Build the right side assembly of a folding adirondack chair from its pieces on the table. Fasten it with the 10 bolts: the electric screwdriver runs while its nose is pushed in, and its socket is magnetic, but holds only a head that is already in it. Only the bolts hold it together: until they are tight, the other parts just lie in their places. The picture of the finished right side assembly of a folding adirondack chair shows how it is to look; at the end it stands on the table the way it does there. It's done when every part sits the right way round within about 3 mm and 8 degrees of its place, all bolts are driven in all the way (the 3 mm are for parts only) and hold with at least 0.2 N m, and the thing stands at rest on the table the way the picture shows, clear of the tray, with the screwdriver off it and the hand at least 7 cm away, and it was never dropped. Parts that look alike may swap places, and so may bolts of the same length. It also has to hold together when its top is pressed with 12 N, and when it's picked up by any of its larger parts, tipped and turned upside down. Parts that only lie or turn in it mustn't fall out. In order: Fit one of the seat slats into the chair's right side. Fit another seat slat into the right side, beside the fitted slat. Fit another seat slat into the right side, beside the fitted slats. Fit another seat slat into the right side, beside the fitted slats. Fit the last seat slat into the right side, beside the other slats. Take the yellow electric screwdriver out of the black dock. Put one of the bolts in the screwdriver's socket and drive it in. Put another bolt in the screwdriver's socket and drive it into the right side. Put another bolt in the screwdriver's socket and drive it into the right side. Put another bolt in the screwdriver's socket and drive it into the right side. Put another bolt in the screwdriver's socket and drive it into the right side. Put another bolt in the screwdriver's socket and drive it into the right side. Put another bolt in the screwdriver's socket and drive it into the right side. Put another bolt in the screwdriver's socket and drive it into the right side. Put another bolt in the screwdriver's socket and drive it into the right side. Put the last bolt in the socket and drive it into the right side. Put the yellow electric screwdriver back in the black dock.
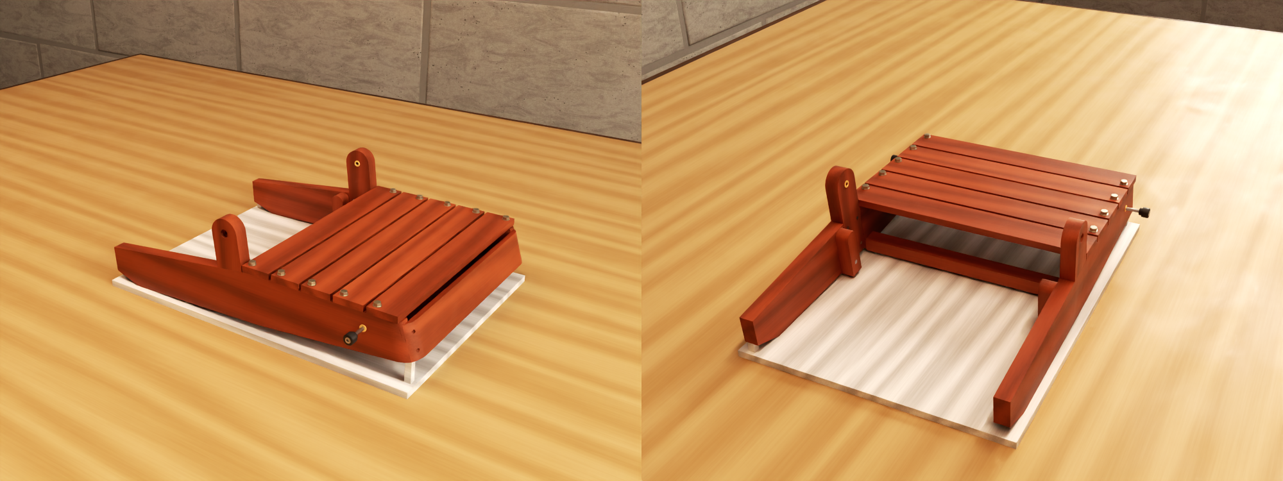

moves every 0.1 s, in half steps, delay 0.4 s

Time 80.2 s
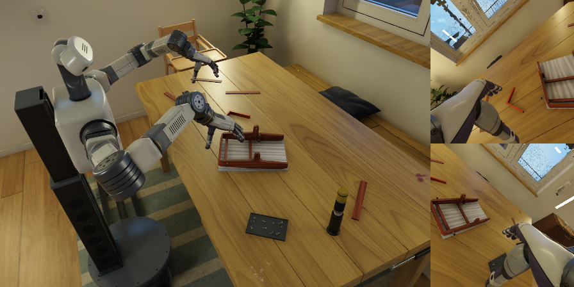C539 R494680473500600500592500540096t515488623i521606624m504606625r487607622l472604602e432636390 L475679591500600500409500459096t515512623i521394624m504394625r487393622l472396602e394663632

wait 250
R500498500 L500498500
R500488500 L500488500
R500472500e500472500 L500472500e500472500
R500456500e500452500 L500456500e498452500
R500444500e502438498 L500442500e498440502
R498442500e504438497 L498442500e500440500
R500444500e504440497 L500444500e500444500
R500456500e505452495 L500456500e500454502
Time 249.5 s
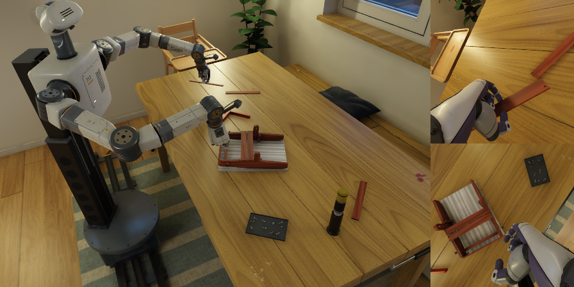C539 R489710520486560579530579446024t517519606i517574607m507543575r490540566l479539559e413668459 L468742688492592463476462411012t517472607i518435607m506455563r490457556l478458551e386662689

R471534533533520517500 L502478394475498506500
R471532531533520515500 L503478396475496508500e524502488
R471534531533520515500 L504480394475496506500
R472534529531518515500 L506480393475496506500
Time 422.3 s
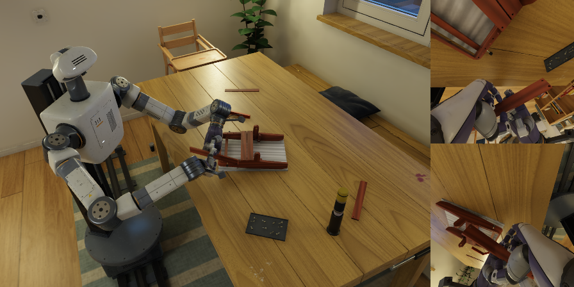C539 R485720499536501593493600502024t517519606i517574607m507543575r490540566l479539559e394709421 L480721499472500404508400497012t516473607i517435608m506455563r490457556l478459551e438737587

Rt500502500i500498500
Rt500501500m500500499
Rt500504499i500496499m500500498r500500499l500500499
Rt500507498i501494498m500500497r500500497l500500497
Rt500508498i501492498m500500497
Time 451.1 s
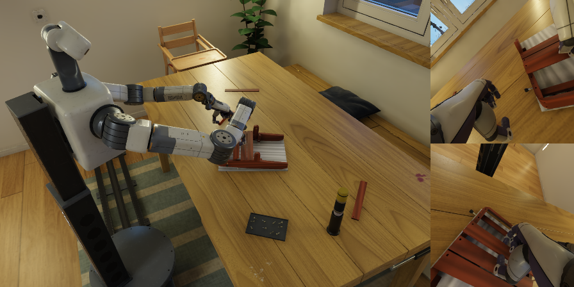C539 R508746542530595501405530510011t517529606i517565607m507545563r490543556l478542551e491683468 L493747593500600500403500477028t516483607i516423608m506456574r490460566l478461560e387695590

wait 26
Rt500507498
hold
hold
hold
hold
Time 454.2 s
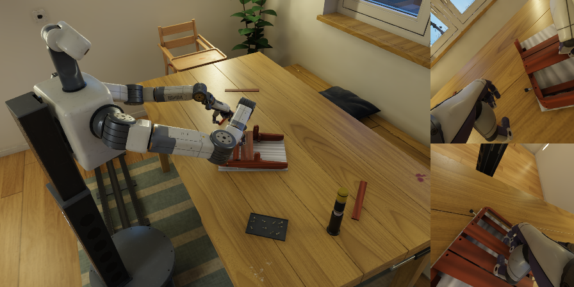C539 R508746542530595501405530509011t517529606i517565607m507545563r490543556l478542551e490683468 L493746593500600500403500477028t516483607i516423608m506456574r490460566l478461560e387695590

hold
hold
hold
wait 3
Rt501507497
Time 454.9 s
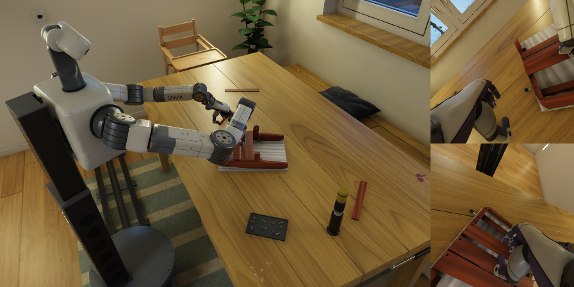C539 R508746542530595501405530509011t516529606i518565607m507545563r490543556l478542551e490683468 L493746593500600500403500477028t516483607i516423608m506456574r490460566l478461560e387695590

hold
R500502500
R500504502
R500506502502500498500
hold
R500504500
hold
R500504500
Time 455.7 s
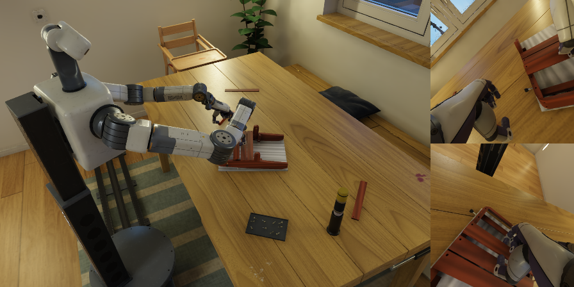C539 R508746542530595501405530510011t516529606i518565607m507545563r490543556l478542551e490684469 L493746593500600500403500477028t516483607i516423608m506456574r490460566l478461560e387695590

hold
Rt501505498i501494497
R498500500t500502499i500498499
Rt500499500i500501500
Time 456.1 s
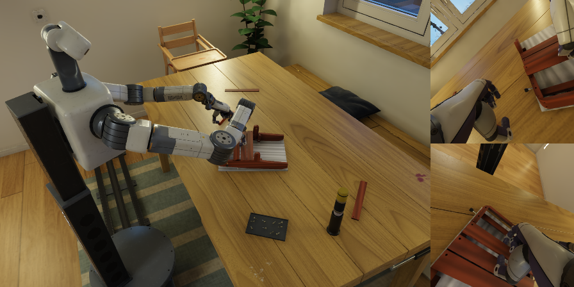C539 R508747543531595502405531510011t516529606i518565607m507545563r490543556l478542551e490684468 L493746593500600500403500477028t516483607i516423608m506456574r490460566l478461560e387695590

Rt499497500i499503500
Rt499495501i499504500
hold
Rt500497500i500502500m500499502r500499502l500499501
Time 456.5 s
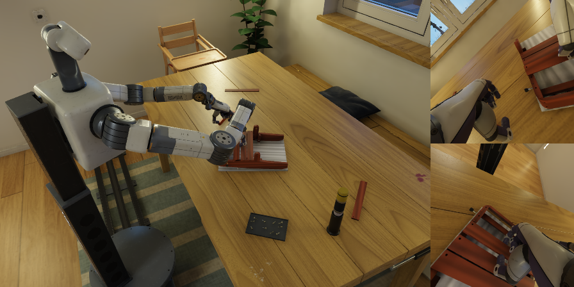C539 R508747543531595502405531510012t517529606i517566607m507545563r490543556l478542551e490684468 L493746593500600500403500477028t516483607i516423608m506456574r490460566l478461560e387695590

Rm500499506r500498504l501498504
Rm500498507r500496505l501497504
R502496500t501500500m500499507r500498506l501499505
R502492502m500500505r500500504
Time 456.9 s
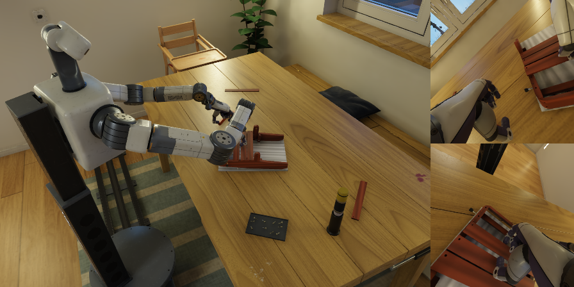C539 R508747543531595502405531510018t516524607i517570607m507545563r490543556l478542551e490684468 L493746593500600500403500477028t516483607i516423608m506456574r490460566l478461560e387695590

R502490502m500501504r500501503l500500502
R502492500r500500502l500500502
Rr500500502
Rr500500502l500500502
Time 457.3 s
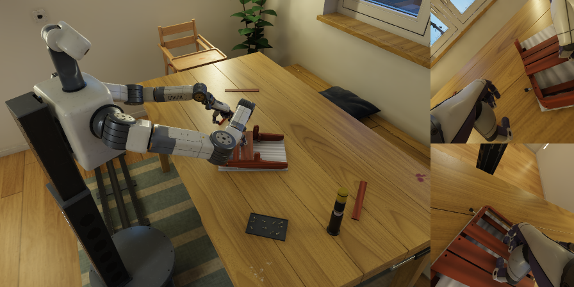C539 R508747543531595502405531510019t516523606i517571607m507543570r490540561l479539555e490684468 L493746593500600500403500477028t516483607i516423608m506456574r490460566l478461560e387695590

R500498500
hold
hold
hold
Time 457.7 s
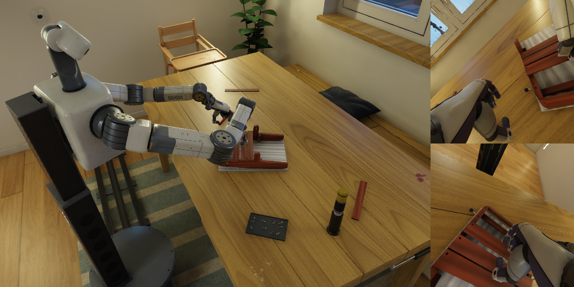C539 R509746543531595502405531510019t517523606i517571607m507544574r490540565l479539558e491683468 L493746593500600500403500477028t516483607i516423608m506456574r490460566l478461560e387695590

hold
hold
hold
hold
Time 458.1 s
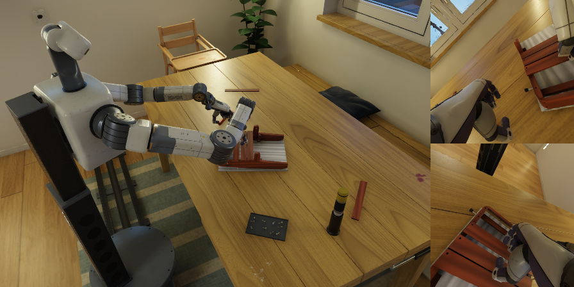C539 R509745543531595502405531510019t517523606i517571607m507544574r490541566l478539559e491683468 L493746593500600500403500477028t516483607i516423608m506456574r490460566l478461560e387695590

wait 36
R500500498
hold
R502500498
hold
hold
R502500500
R504500497
hold
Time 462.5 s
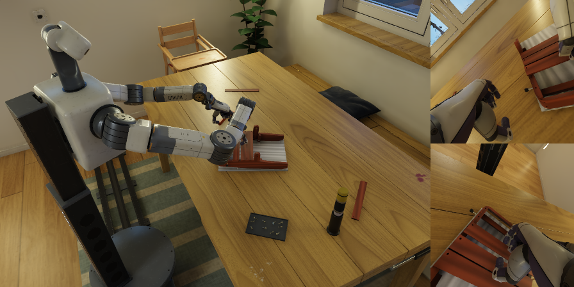C539 R509745542531595502405531510019t517523606i517571607m507544574r490541566l478539559e491683468 L493746593500600500403500477028t516483607i516423608m506456574r490460566l478461560e387695590

hold
R502500500
hold
hold
hold
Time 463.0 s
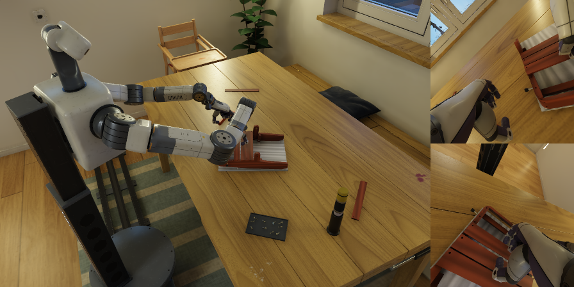C539 R509745542531595502405531510019t517523606i517571607m507544574r490541566l478539559e491683468 L493746593500600500403500477028t516483607i516423608m506456574r490460566l478461560e387695590

R502500500
hold
hold
R498498500
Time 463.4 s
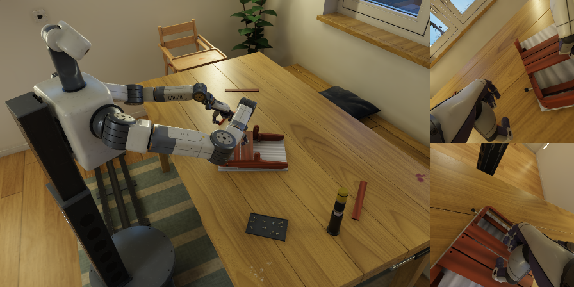C539 R510745542531595502405531510019t517523606i517571607m507544574r490541566l478539559e491683468 L493746593500600500403500477028t516483607i516423608m506456574r490460566l478461560e387695590

R496498501t500498500i500502500e504492499
R496496501
R498492500
R498488500
R498482502
R498484502
R496488503
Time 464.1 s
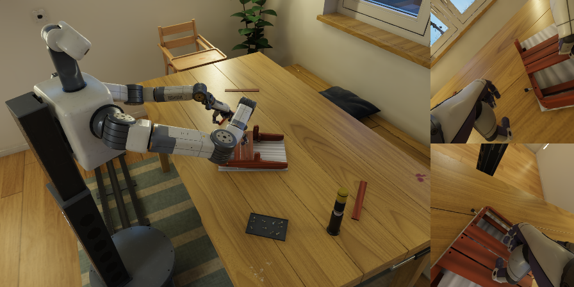C539 R509745542531595502405531510021t517522606i517572607m507544574r490541566l478539559e491682468 L493747593500600500403500477028t516483607i516423608m506456574r490460566l478461560e387695590

R498494502
hold
hold
hold
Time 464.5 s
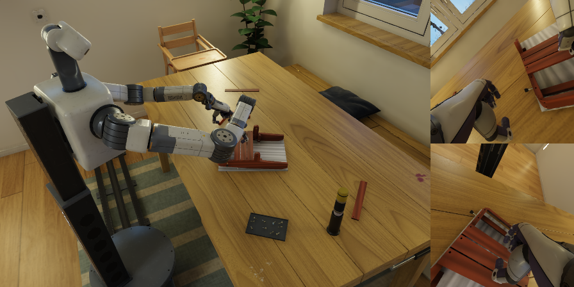C539 R509742542531595502405531510022t517521606i517573607m507544574r490541566l478539559e492681467 L493746593500600500403500477028t516483607i516423608m506456574r490460566l478461560e387695590

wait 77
R500494500 L493498505500498500500
R500488500 L482494513500494500500
R498476498500502500500 L464490528500486502500e468500528
R497468496500506500500 L450484541498478502500
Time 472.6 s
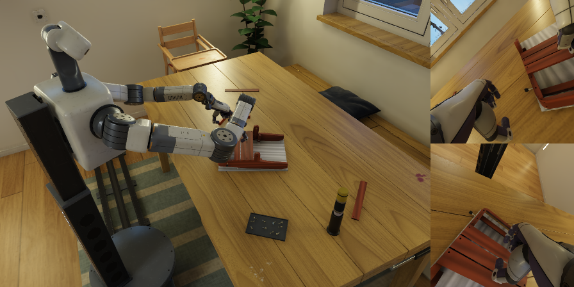C539 R509741542531595502405531510022t517521606i517573607m507544574r490541566l478539559e492681468 L493746593500600500403500477028t516483607i516423608m506456574r490460566l478461560e387695590

R495462495502514502500 L432476556498472502500
R493460493503522504500 L420470564499468504500
R492464489505530503500 L412468570499466504500
R490470488505534503500 L414468569497464505500
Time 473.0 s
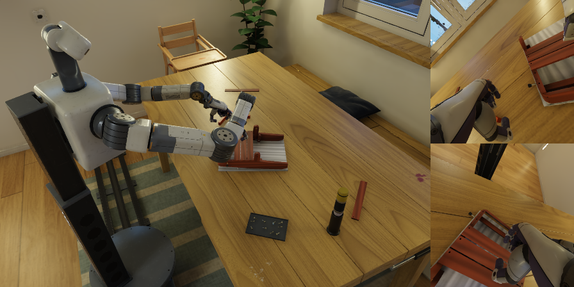C539 R509738542531595502405531511022t517521606i517573607m507544574r490541566l478539559e492680467 L488745596500600500404499471028t516483607i516423608m506456574r490460566l478461560e383696592

R489474486507538505500 L412472570497464505500e433492538
R489474486507540505500 L412476566499464504500
R489474486507540505500 L411476564499464504500
R489472486505538505500 L411474560499464504500
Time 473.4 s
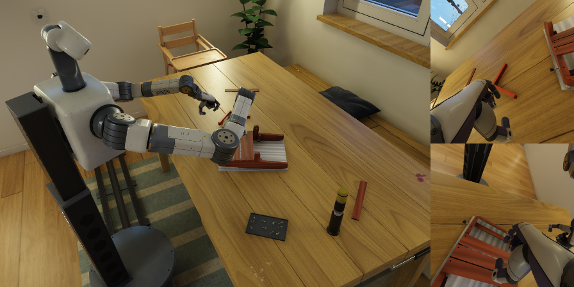C539 R507731541530596499408529526022t517521606i517573607m507544574r490541566l478539559e493678463 L473739609498600498413498451028t516483607i516423608m506456574r490460566l478461560e371696601

R489474486505540505500 L407474560499464504500
R489474486507540503500 L402476559499466504500e431484522
R489476486507540503500 L402476559499466504500
R489474486507538505500 L404478557499464504500
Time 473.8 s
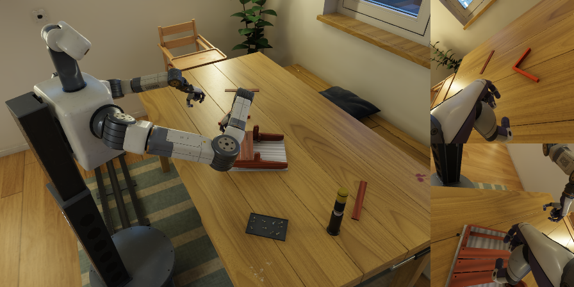C539 R505725538526597496418524551022t517521606i517573607m507544574r490541566l478539559e494678454 L455734622497600496428495431028t516483607i516423608m506456574r490460566l478461560e357696607

R487474486505538505500 L404482555499464504500
R489474486505538505500 L402480557499464504500
R489474486507540505500 L400478557498464502500
R487476486507540505500e495482458 L400476555500466502500e433472509
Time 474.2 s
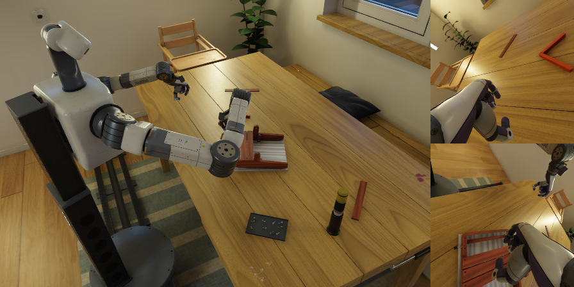C539 R503720535522597493434520573022t517521606i517573607m507544574r490541566l478539559e493677445 L436729634496600495447493416028t516483607i516423608m506456574r490460566l478461560e343693611

R487474486507540503500 L398476554501466504500
R487474486507538503500 L397476552501464504500
R487476484505538505500 L397478550500464502500
R489476484505540505500 L401476549500466502500
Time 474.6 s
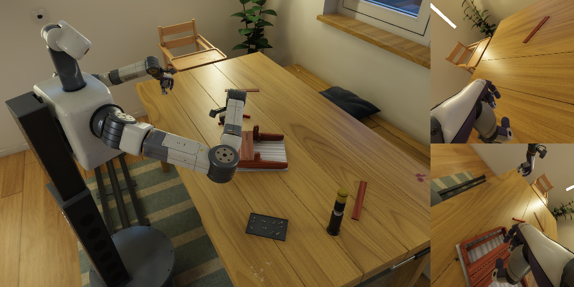C539 R500715532516598492456514589022t517521606i517573607m507544574r490541566l478539559e492675437 L416725645496600493470492405028t516483607i516423608m506456574r490460566l478461560e330690613

R489476486507540505500 L399478550500466502500
R489476486507540503500 L399478552500464502500
R487476486505540505500 L397480552500464502500
R487474484505540505500 L399480550500466502500e450460494
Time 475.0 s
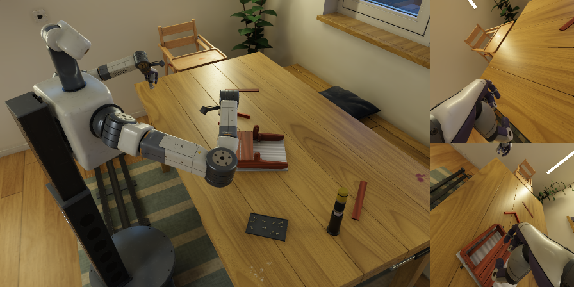C539 R497710529511599493481509598022t517521606i517573607m507544574r490541566l478539559e491671430 L396720655496600492493492401028t516483607i516423608m506456574r490460566l478461560e317684614

R489474484507538505500 L399482548502466502500
R489474484507538503500 L400480545502466502500
R489474486505538503500 L400480543502464502500
R490474488505538505500 L398482546503464504500
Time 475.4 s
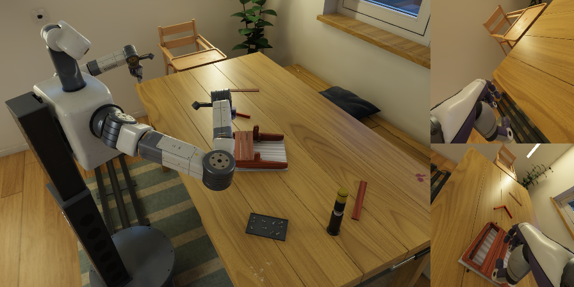C539 R495705526507600494508505600022t517521606i517573607m507544574r490541566l478539559e490669424 L375716665497600492518492402028t516483607i516423608m506456574r490460566l478461560e306679613

R492478489505534505500 L398482544502466502500
R492482489505530503500 L398484542502466502500
R492488491502522502500 L396482544502466502500
R495492495502514502500 L394484546502466502500
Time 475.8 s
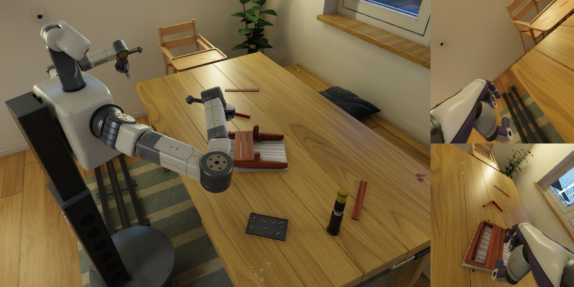C539 R492700523503600497534501594022t517521606i517573607m507544574r490541566l478539559e488667420 L355712674499600493541494409028t516483607i516423608m506456574r490460566l478461560e296671611

R500496498 L392486545502466502500
L393486540504468501500
L393486538504468501500
L391484539504468501500
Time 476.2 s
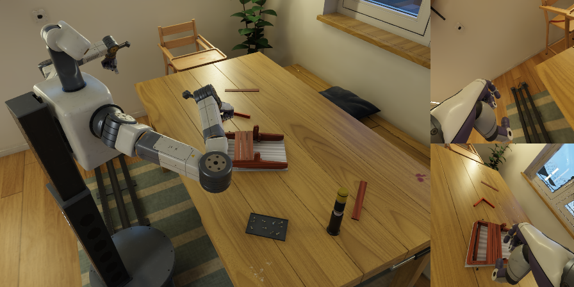C539 R491697521501600500551500586022t517521606i517573607m507544574r490541566l478539559e488665419 L335709683499600493561495421028t516483607i516423608m506456574r490460566l478461560e290665608

L391488537504468501500
R500500500 L390488535505468503500
L390488533505468503500
L392488533504468501500
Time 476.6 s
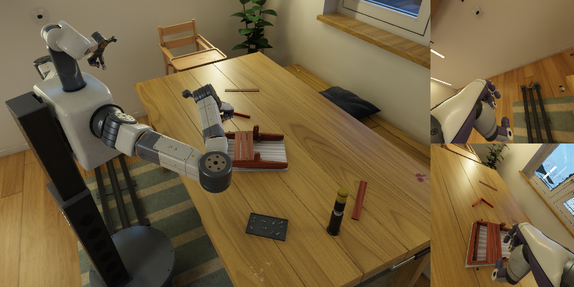C539 R491696521500600501552499585022t517521606i517573607m507544574r490541566l478539559e488665419 L313706691500600495577497437028t516483607i516423608m506456574r490460566l478461560e287661607

L401490529504470501500
L419492524504476501500
L444496518502484502500
L464496512502490502500
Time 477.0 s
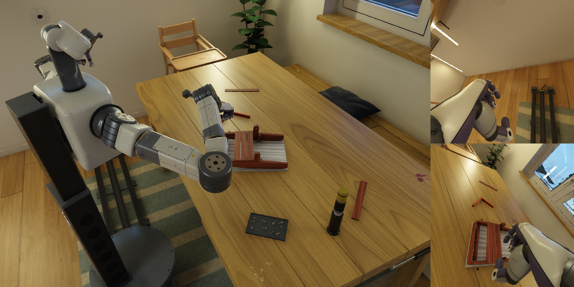C539 R491696521500600500552499585022t517521606i517573607m507544574r490541566l478539559e488665419 L291703698500600498589499455028t516483607i516423608m506456574r490460566l478461560e288661607

L483498507
hold
L500500500500500502500
hold
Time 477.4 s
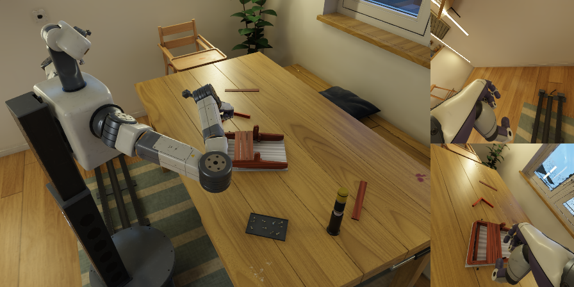C539 R491696521500600500552500585022t517521606i517573607m507544574r490541566l478539559e488665419 L276702702501600499595499470028t516483607i516423608m506456574r490460566l478461560e294662611

hold
hold
hold
B501501498
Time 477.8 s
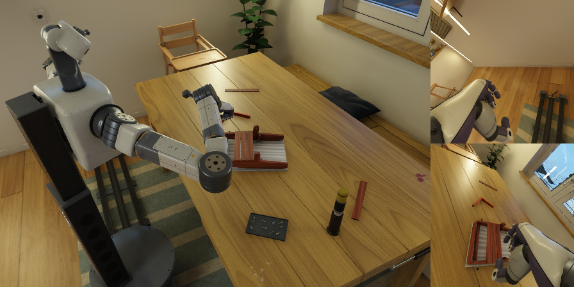C539 R491696521500600500552500585022t517521606i517573607m507544574r490541566l478539559e488665419 L274702703500600500596500471028t516483607i516423608m506456574r490460566l478461560e295662612

B501503493
B502506485
B503509476
B504512469
B505515462
B506518455
